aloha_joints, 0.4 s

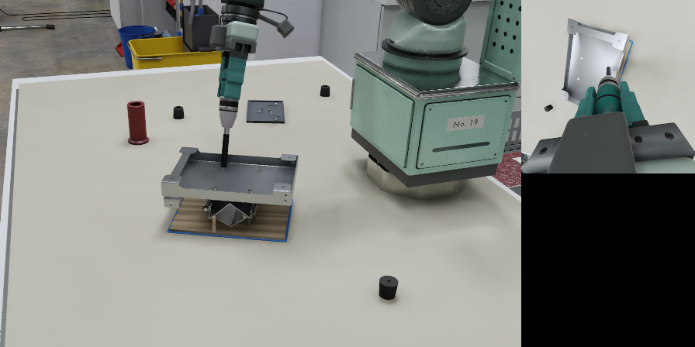R joints 9 25 -7 133 63 27 -73, 383 -54 204, 24 30 -92, 3 -95 -30, 35. Camera 674 1009 591, -28 -85 -45, -95 31 2
[0.152, 0.433, -0.131, 2.325, 1.095, 0.472, -1.274, 0.38]

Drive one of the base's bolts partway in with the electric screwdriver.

[-0.001, 0.438, -0.212, 2.293, 0.941, 0.440, -1.047, 0.00]
